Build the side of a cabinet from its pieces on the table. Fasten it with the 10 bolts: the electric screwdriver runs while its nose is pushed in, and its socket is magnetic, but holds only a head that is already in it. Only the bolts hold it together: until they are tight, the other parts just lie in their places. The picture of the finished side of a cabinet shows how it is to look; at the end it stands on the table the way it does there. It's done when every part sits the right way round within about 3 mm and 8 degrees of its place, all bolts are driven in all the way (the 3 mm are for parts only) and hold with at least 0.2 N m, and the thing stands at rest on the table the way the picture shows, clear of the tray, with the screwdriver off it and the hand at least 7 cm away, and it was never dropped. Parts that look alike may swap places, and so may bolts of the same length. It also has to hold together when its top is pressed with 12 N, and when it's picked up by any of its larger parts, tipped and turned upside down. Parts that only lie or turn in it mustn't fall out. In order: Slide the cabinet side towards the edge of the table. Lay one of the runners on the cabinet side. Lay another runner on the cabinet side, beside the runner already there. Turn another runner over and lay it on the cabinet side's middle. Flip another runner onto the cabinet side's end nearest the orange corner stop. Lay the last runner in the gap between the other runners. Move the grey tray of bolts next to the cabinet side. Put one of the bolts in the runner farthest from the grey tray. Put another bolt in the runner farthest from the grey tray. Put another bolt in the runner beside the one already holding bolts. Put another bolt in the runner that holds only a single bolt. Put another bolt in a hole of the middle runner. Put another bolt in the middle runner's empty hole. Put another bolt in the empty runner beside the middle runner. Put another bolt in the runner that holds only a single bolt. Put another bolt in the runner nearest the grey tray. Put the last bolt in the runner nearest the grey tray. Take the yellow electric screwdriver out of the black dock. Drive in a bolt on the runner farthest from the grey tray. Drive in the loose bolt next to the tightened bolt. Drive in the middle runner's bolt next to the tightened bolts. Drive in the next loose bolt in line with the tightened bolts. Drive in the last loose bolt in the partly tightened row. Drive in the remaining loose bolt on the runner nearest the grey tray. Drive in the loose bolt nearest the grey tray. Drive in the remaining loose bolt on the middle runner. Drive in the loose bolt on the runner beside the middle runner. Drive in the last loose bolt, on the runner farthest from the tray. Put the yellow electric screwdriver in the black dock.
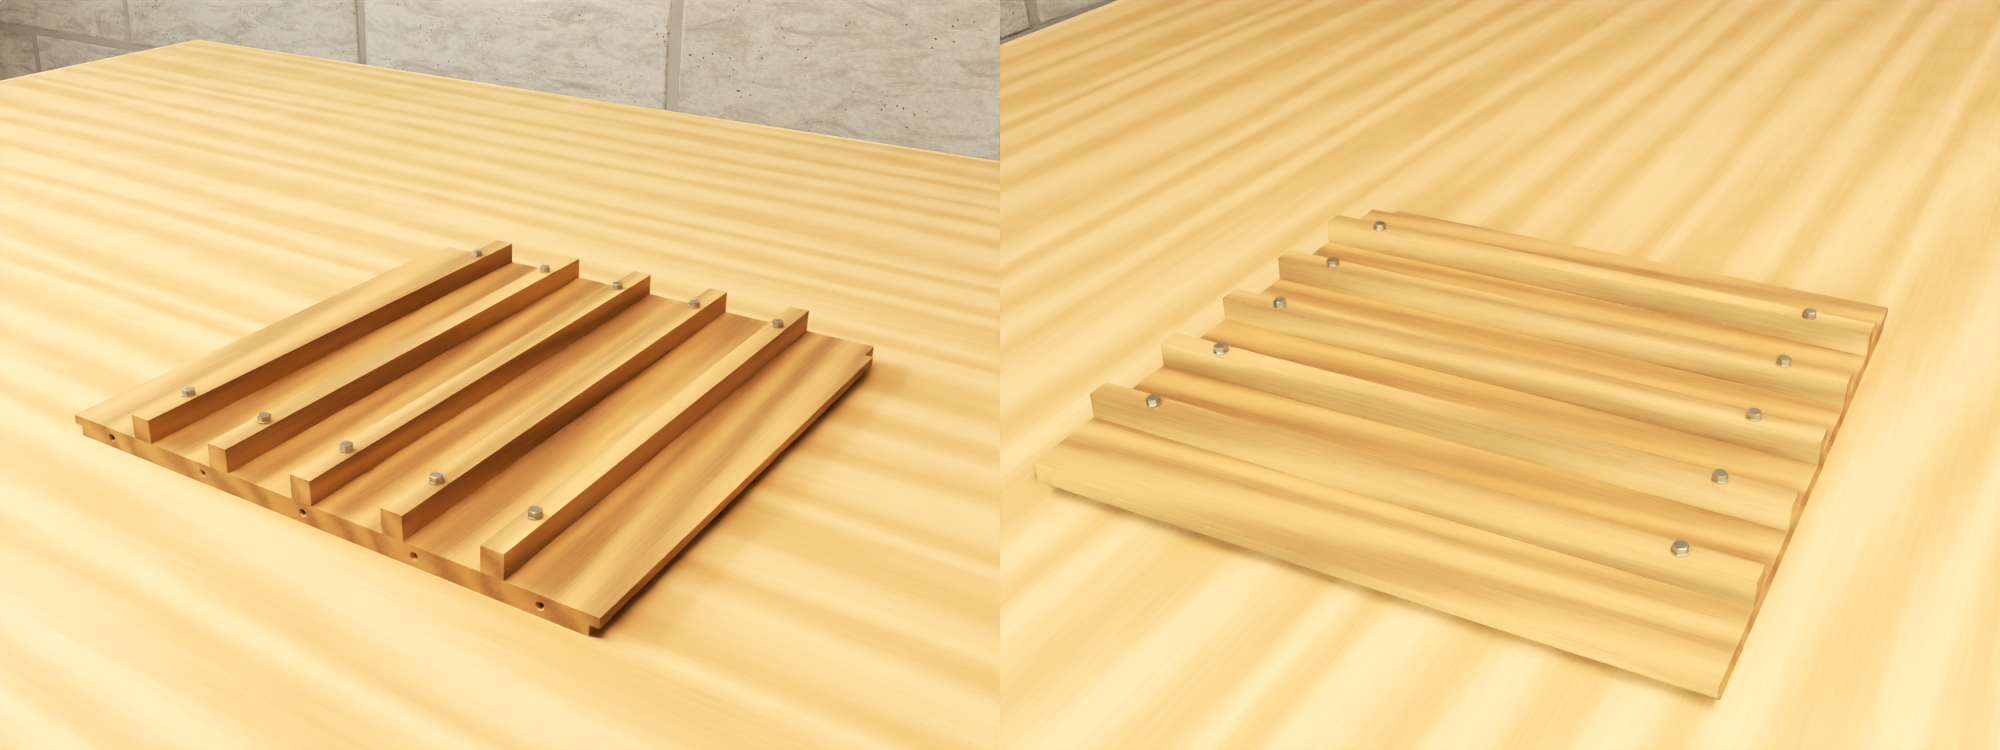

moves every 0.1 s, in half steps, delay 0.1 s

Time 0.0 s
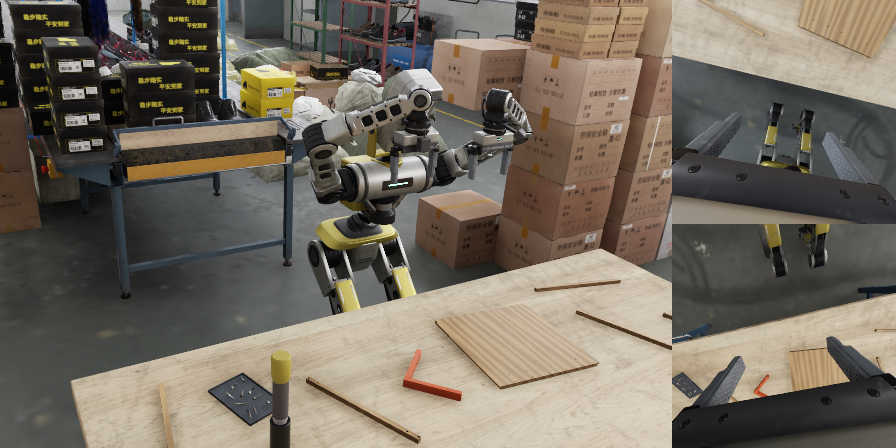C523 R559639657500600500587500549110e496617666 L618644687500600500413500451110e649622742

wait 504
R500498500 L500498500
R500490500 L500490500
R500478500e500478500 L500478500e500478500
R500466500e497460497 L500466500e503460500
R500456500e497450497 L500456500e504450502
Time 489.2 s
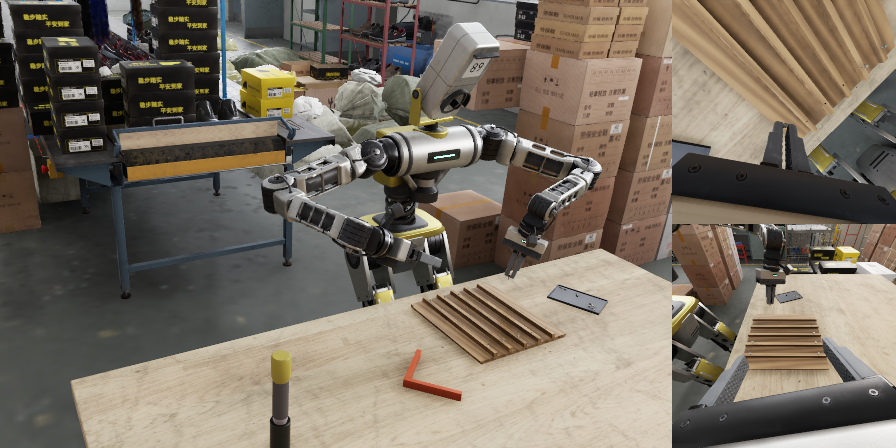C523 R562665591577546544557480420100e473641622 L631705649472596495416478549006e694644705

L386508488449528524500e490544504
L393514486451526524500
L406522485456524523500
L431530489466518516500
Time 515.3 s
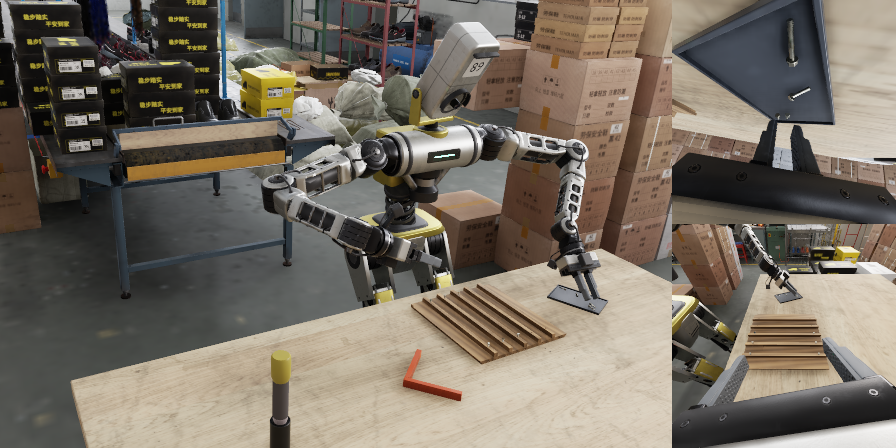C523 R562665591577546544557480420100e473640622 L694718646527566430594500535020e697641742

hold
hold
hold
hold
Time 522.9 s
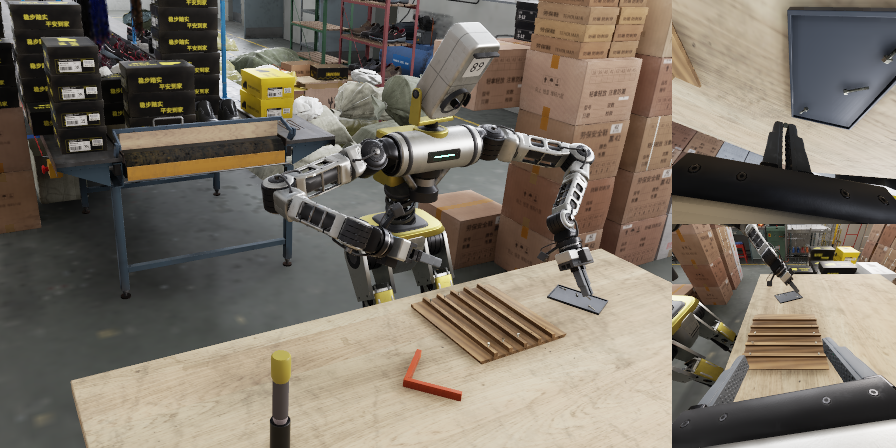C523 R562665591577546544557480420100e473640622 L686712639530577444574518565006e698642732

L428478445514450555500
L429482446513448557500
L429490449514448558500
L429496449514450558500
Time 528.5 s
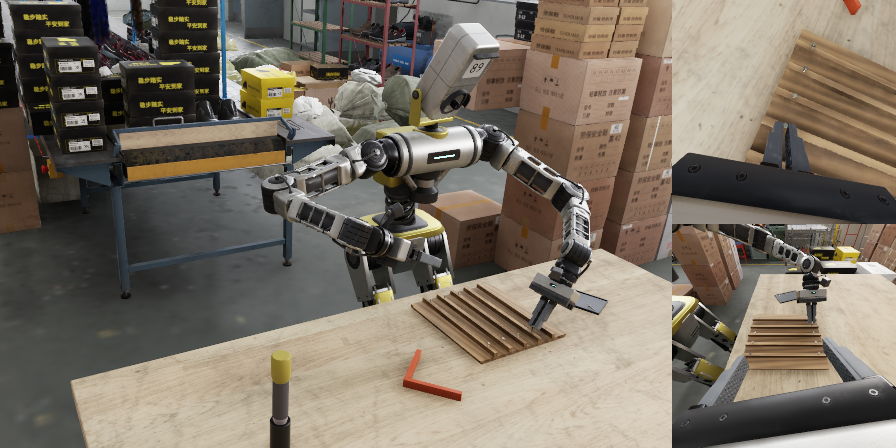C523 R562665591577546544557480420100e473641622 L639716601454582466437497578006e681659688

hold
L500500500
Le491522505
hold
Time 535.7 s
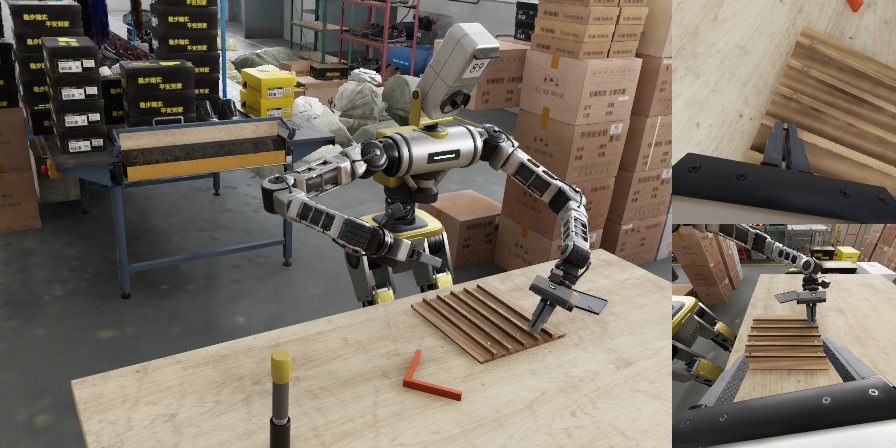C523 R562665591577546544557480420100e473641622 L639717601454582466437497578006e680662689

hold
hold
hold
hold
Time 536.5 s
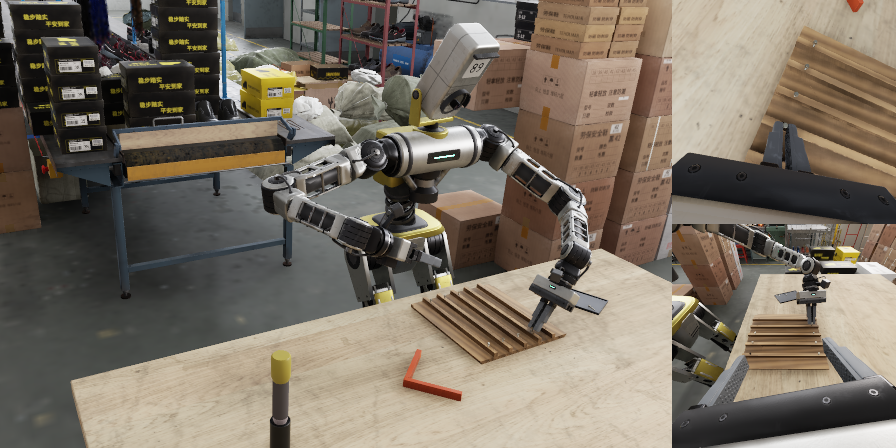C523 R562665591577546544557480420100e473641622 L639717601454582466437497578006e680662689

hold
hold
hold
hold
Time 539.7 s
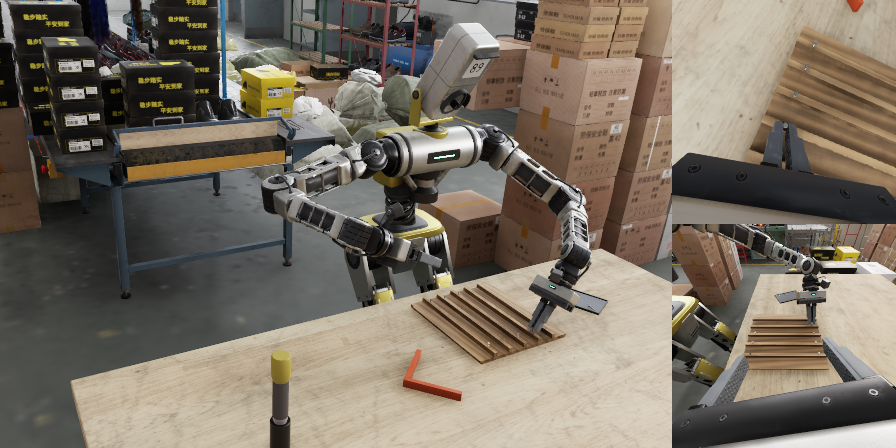C523 R562665591577546544557480420100e473641622 L639717601454582466437497578006e680662689

hold
hold
hold
L500496500
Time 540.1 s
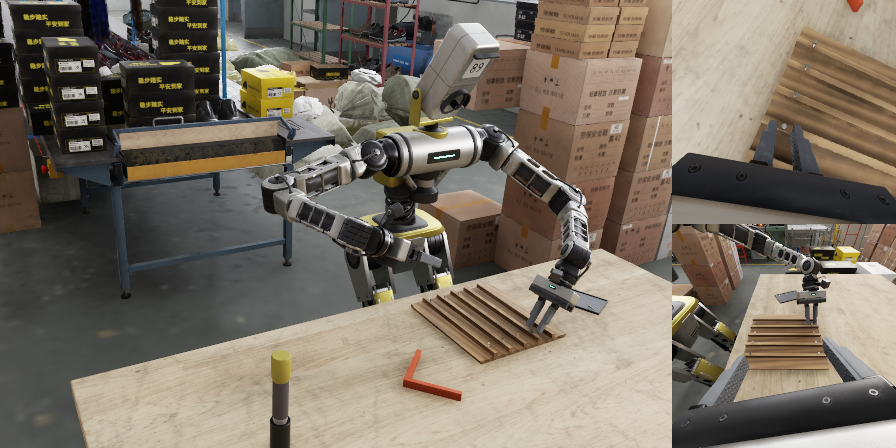C523 R562665591577546544557480420100e473641622 L639717601454582466437497578020e680662689

L501486499
L510474504503498497500
L518464516507496496500
L532462533516492490500
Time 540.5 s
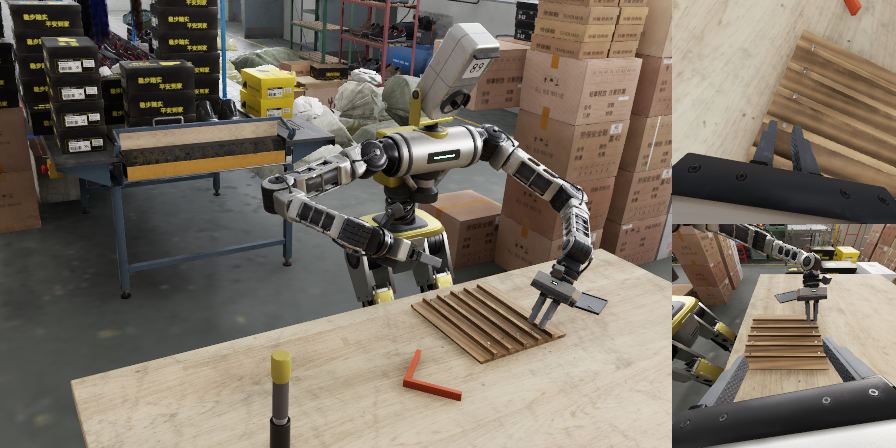C523 R561665591577546544557480420100e473641622 L640713602456583467436496577020e681661689

L546468553529488481500
L559476573539484474500
L568482585544480471500
L573490591550476469500e518456507
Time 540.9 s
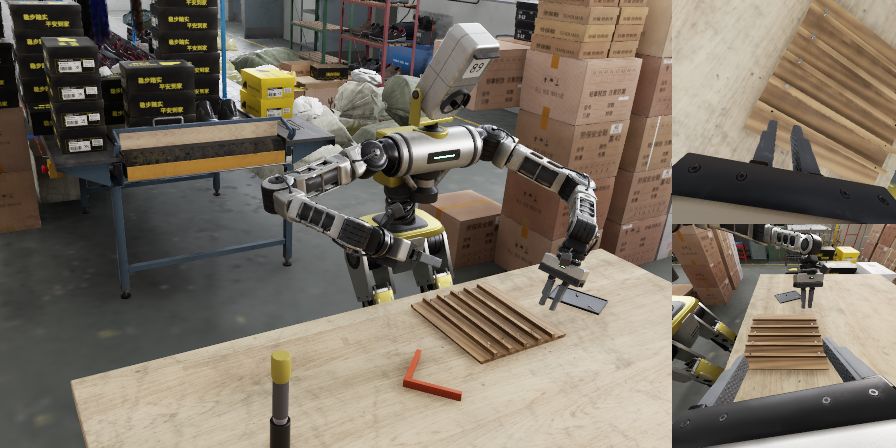C523 R561665591577546544557480420100e473641622 L651707615472595484427490568020e686653692

L575496589552476467500
L576502588552478467500
L575508589552478467500
L572512586552476467500
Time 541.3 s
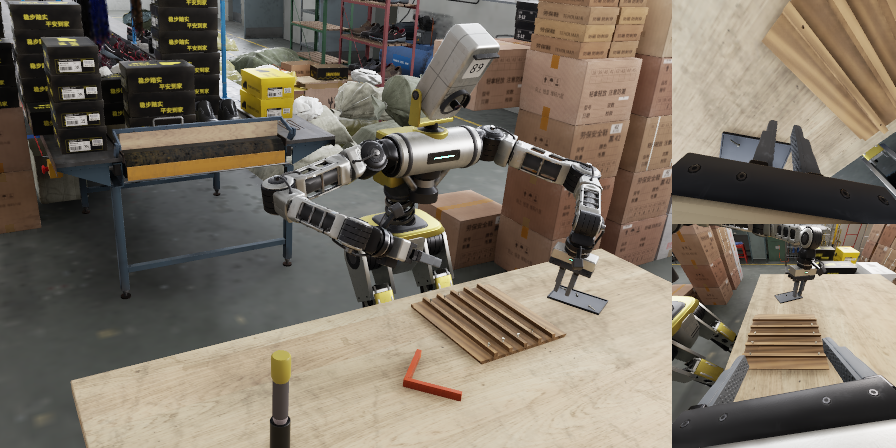C523 R561665591577546544557480420100e473641622 L667706634496598518414487549020e689645693

L570516585550476469500e496492490
L568524579549478470500e493484484
L565530574543482473500e491484479
L554534559534486478500
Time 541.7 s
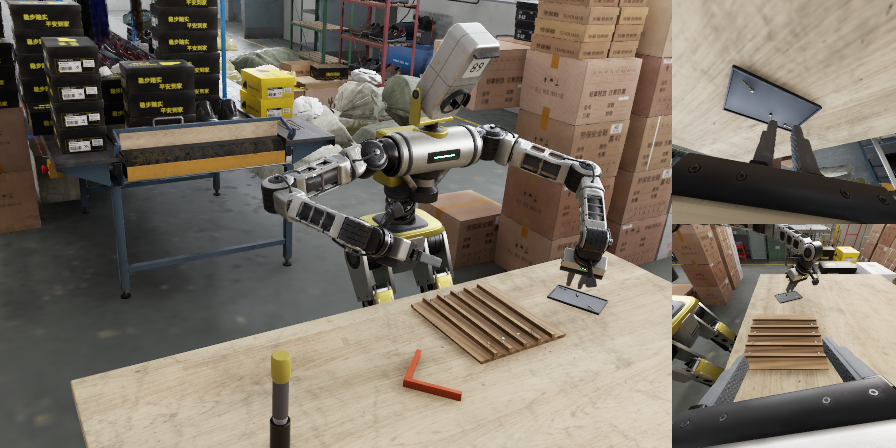C523 R562665591577546544557480420100e473640622 L682711652511585552405494530020e689643692

L535534539523490484500
L515532522513494490500
L504522510
L500512503
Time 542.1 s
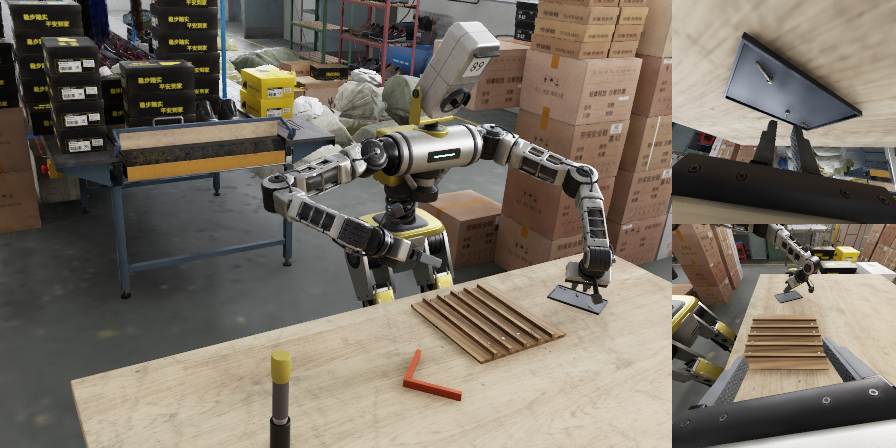C523 R562666591577546544557480420100e473640622 L689718660515574565403500523020e686645689

L500504500
hold
hold
hold
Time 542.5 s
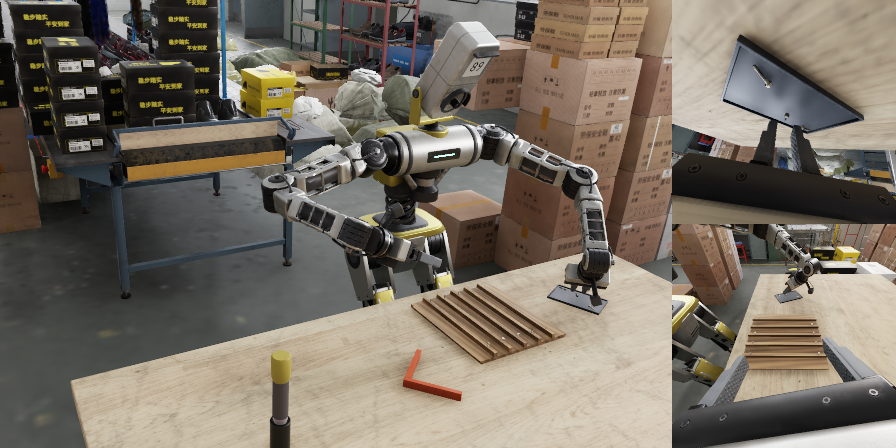C523 R562665591577546544557480420100e473640622 L689718660515574565403500523020e686646689

hold
hold
hold
hold
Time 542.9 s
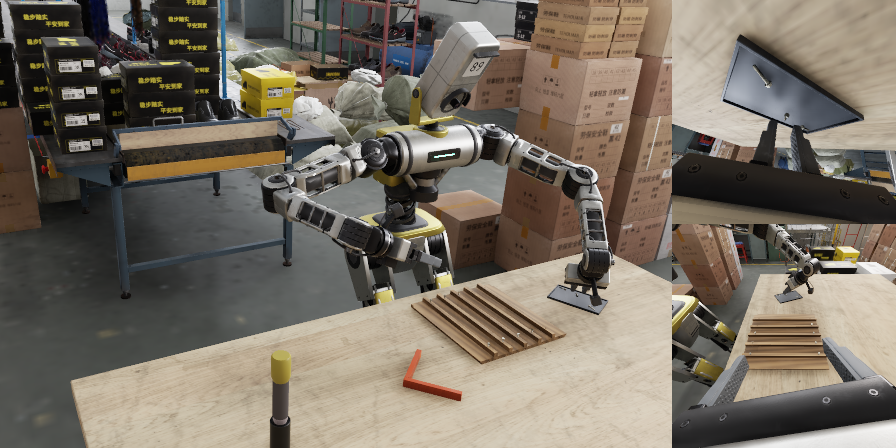C523 R562665591577546544557480420100e473640622 L689718660515574565403500523020e686646689

hold
hold
hold
hold
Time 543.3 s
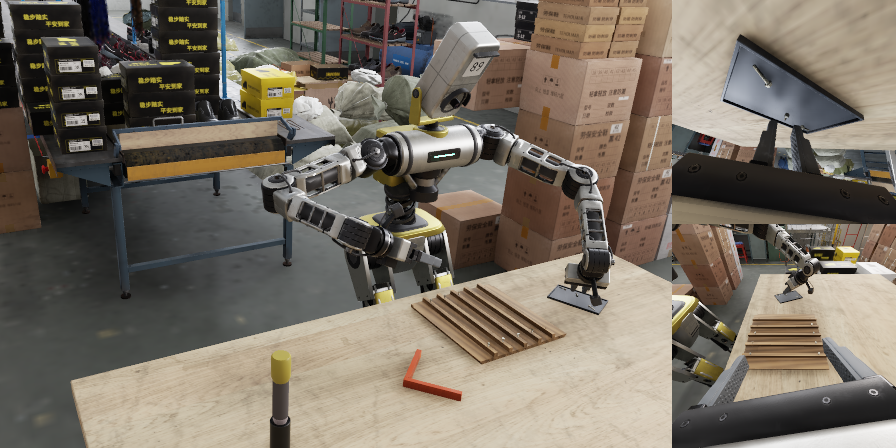C523 R562665591577546544557480420100e473640622 L689718660515574565403500523020e686646689

hold
hold
hold
hold
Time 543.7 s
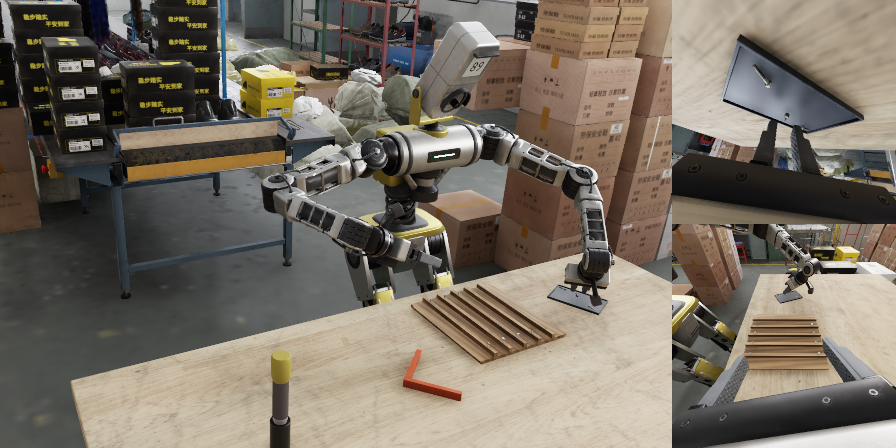C523 R562665591577546544557480420100e473640622 L689718660515574565403500523020e686646689

hold
hold
hold
hold
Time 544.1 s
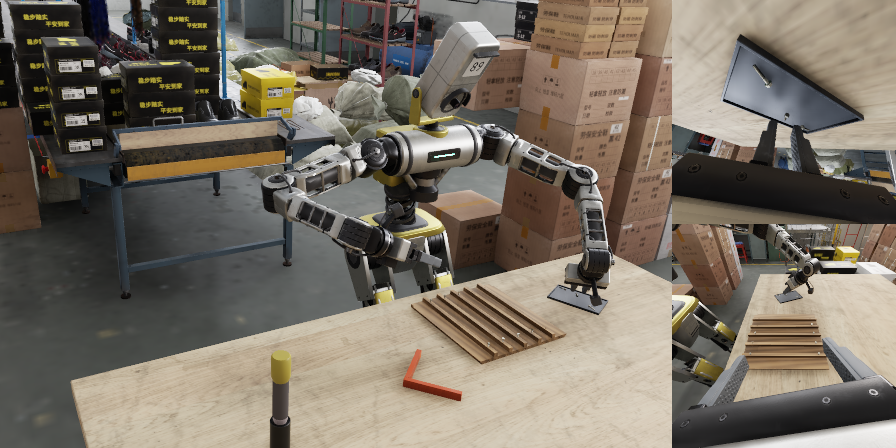C523 R562665591577546544557480420100e473640622 L689718660515574565403500523020e686646689

hold
hold
hold
hold
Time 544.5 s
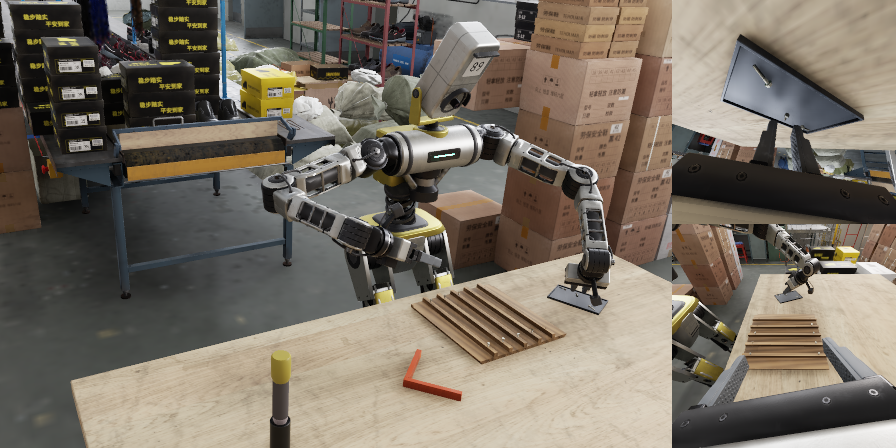C523 R562665591577546544557480420100e473640622 L689718660515574565403500523020e686646689

L500504500500500500497
L500508500500498500500
L500512500
L500516500500498500500
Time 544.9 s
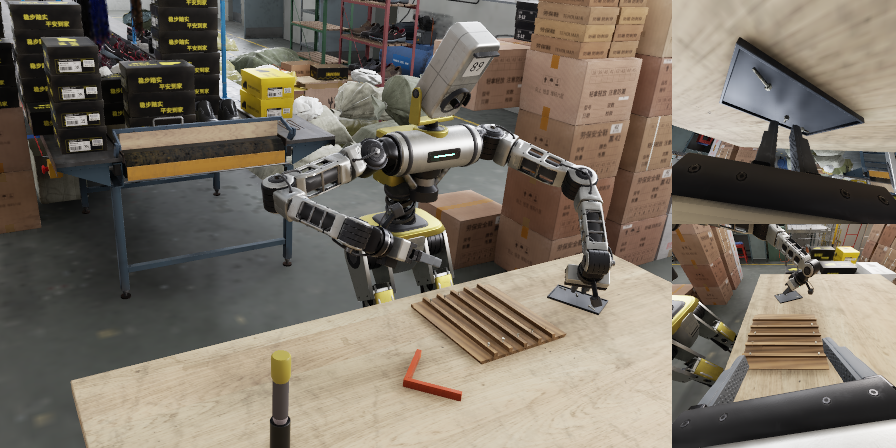C523 R562665591577546544557480420100e473640622 L689720660514574565402500522017e686647689

L499516501
hold
L500502500500500500503
L500502500500500500483
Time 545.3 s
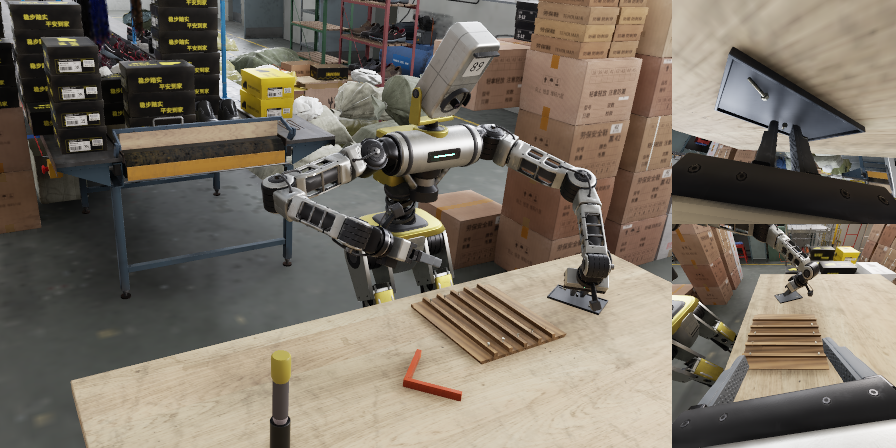C523 R562665591577546544557480420100e473640622 L689722660514574565402500521018e685648688

hold
hold
hold
hold
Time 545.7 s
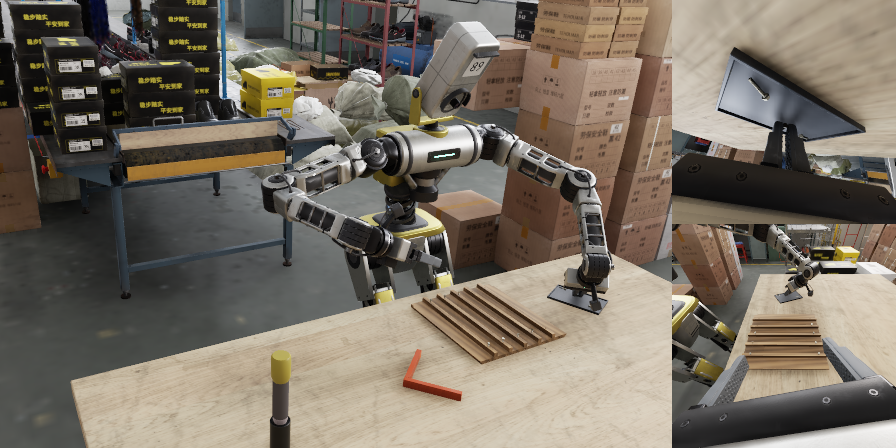C523 R561665591577546544557480420100e473640622 L689722660514574565402500521006e685648688

hold
hold
hold
hold
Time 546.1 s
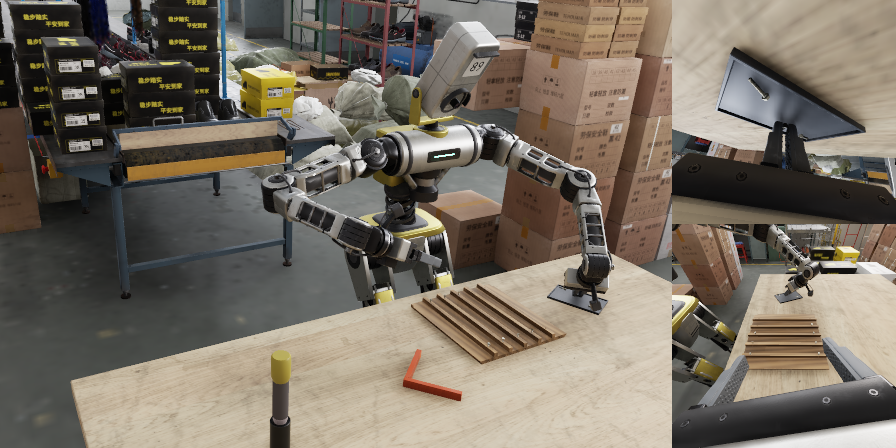C523 R561665591577546544557480420100e473640622 L689722660514574565402500521006e685648688

hold
hold
hold
hold
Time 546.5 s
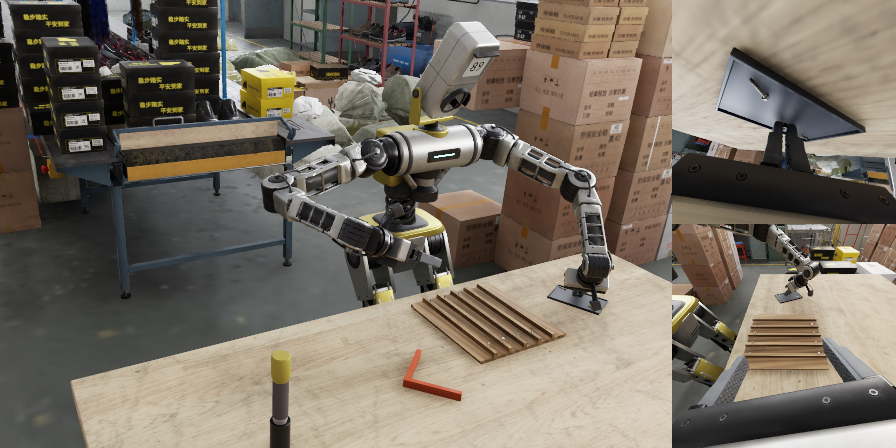C523 R561665591577546544557480420100e473640622 L689722660514574565402500521006e685648688

hold
hold
hold
hold
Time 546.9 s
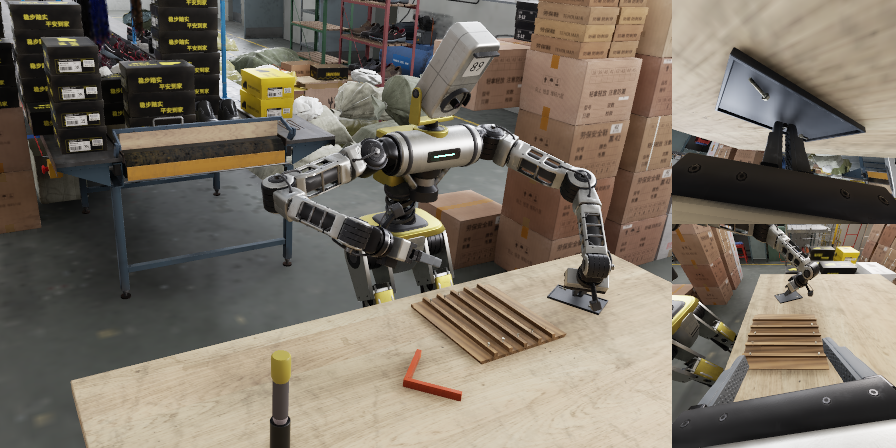C523 R561665591577546544557480420100e473640622 L689722660514574565402500521006e685648688

hold
hold
hold
hold
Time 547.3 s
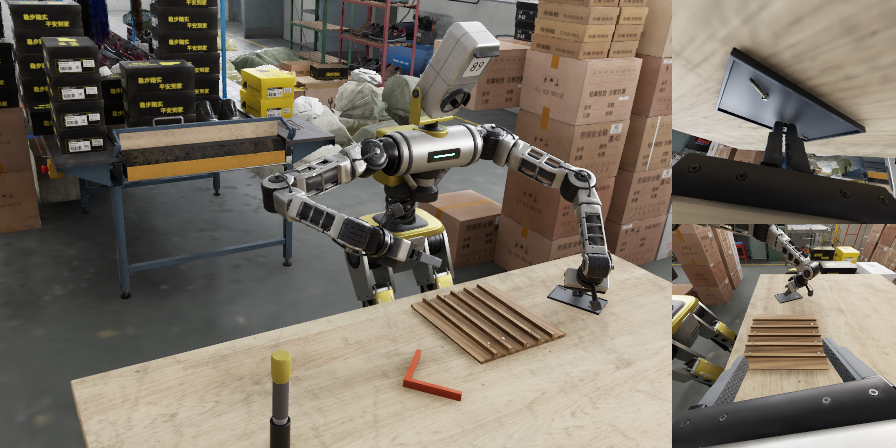C523 R561665591577546544557480420100e473640622 L689722660514574565402500521006e685648688

hold
hold
hold
hold
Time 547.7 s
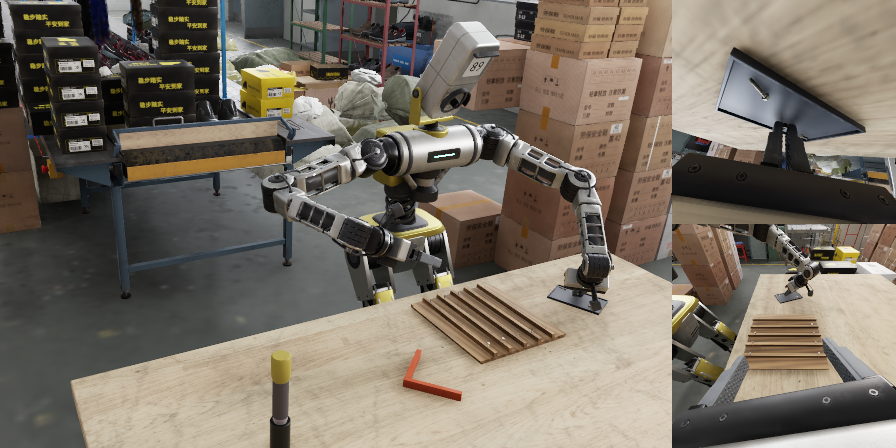C523 R561665591577546544557480420100e473640622 L689722660514574565402500521006e685648688

hold
hold
hold
hold
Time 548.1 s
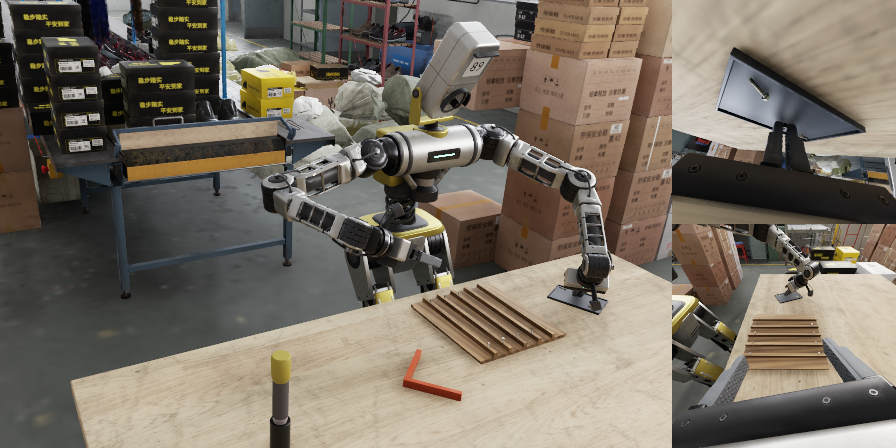C523 R561665591577546544557480420100e473640622 L689722660514574565402500521006e685648688

hold
hold
hold
hold
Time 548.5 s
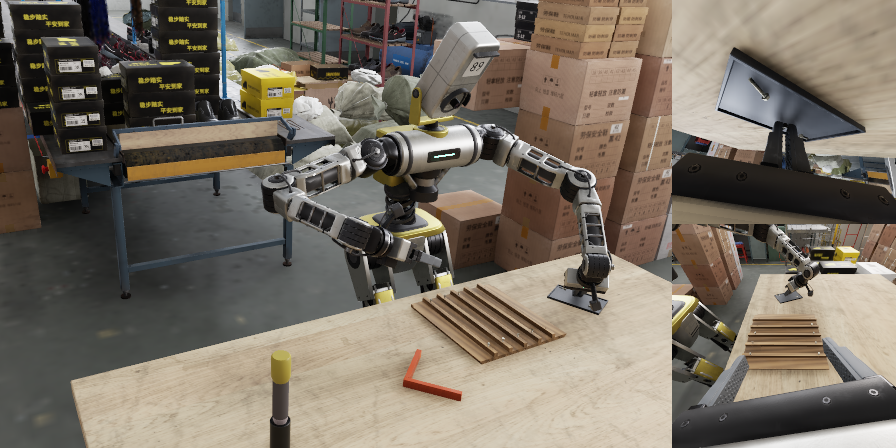C523 R561665591577546544557480420100e473640622 L689722660514574565402500521006e685648688

hold
hold
hold
hold
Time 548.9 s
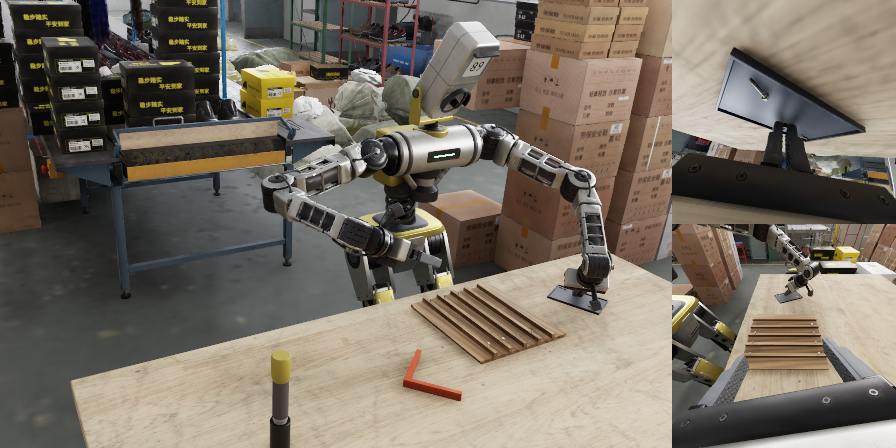C523 R561665591577546544557480420100e473640622 L689722660514574565402500521006e685648688

hold
hold
hold
hold
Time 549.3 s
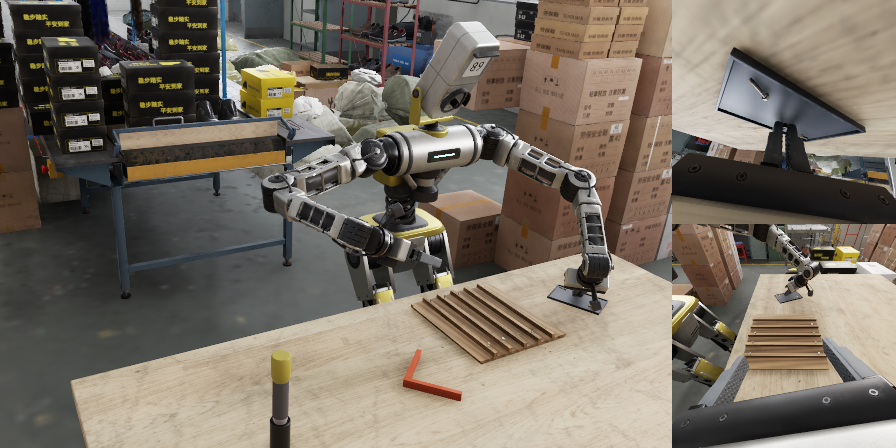C523 R561665591577546544557480420100e473640622 L689722660514574565402500521006e685648688

hold
hold
hold
L499500501
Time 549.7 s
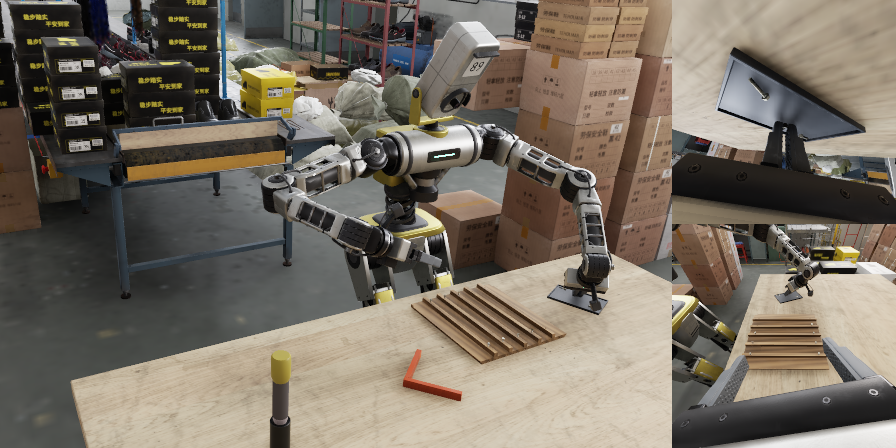C523 R561665591577546544557480420100e473640622 L689722660514574565402500521006e685648688

L500494503
L499484501e508484503
L492468500494502503500
L480460497490504507500
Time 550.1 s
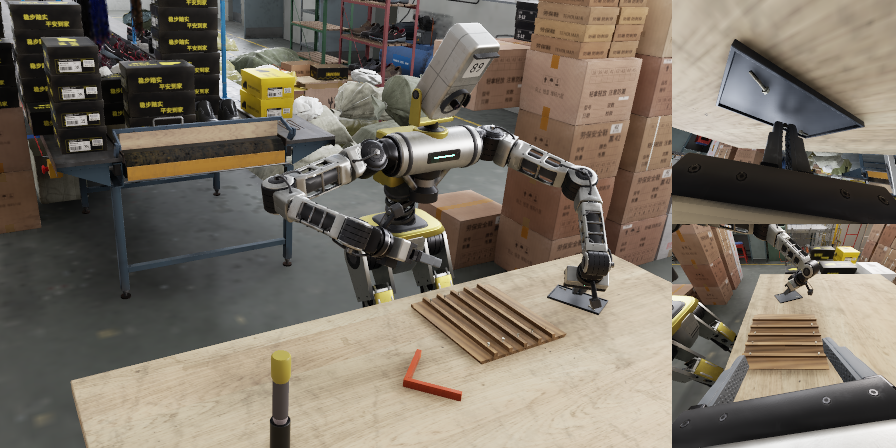C523 R562666591577546544557480420100e473641622 L688719660514576564403500522006e687645690

L459460495480508514500
L437466492471512519500
L417468488463516522500
L407472487458518526500
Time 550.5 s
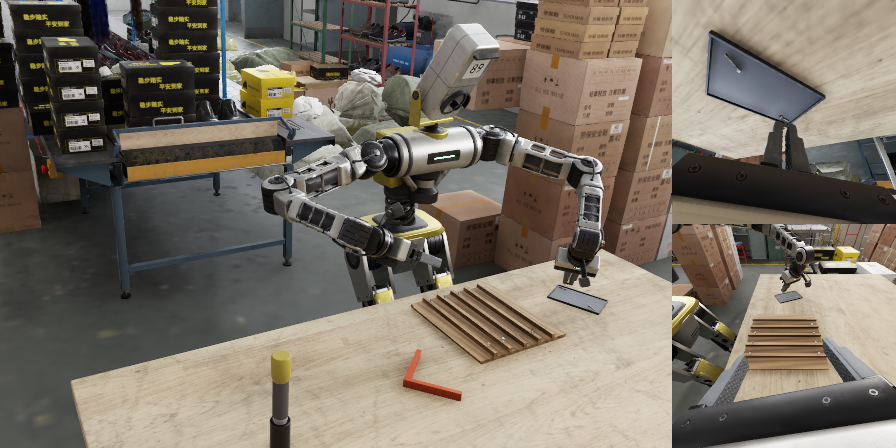C523 R562665591577546544557480420100e473641622 L678711659510586549405494530006e691641696

L403476488456520529500e519488548
L400480491454520530500
L395486492454520530500
L394492494454520530500
